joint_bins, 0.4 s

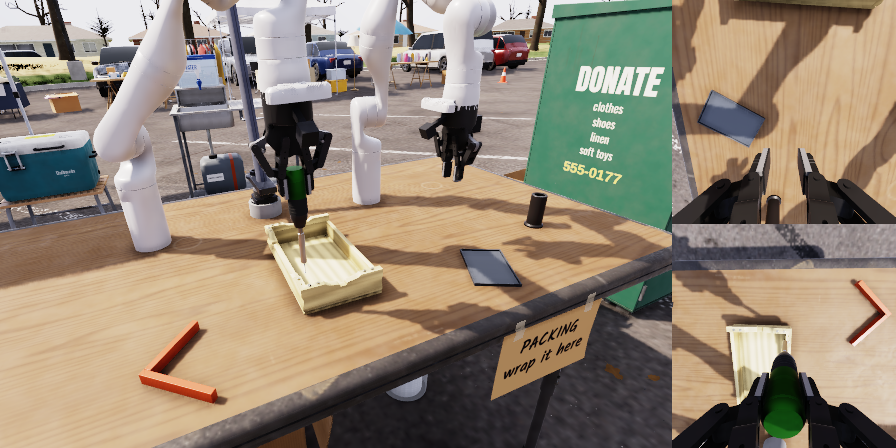R joints 59 41 58 70 -36 88 -5, 513 -49 264, -4 3 -100, 0 -100 -3, 33. L joints 13 17 22 109 -7 56 101, 429 358 200, -2 1 -100, -100 -1 2, 30. Camera 1073 -218 460, -83 35 -43, 41 91 -4

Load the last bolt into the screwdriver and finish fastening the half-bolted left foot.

127 131 128 132 127 123 131 1 129 128 128 128 129 128 127 90
